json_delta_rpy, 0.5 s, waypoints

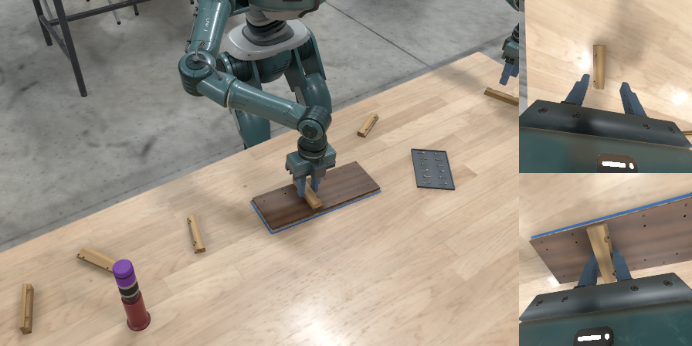R 529 -284 40, 0 0 -100, 13 99 0, 27. L 513 482 87, 2 -2 -100, 17 -98 2, 56. Base. Camera 1198 -865 949, -60 39 -70, 54 84 1

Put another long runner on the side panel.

{"right": {"position": {"x": 0.3, "y": 0.9, "z": 0.2}, "grip": 0.00}, "left": {"position": {"x": 1.0, "y": 8.9, "z": -22.0}, "rotation": {"roll": 0.9, "pitch": 0.5, "yaw": 4.0}}, "base": {"forward": -0.3, "left": -0.2, "turn_left": 0.0}}
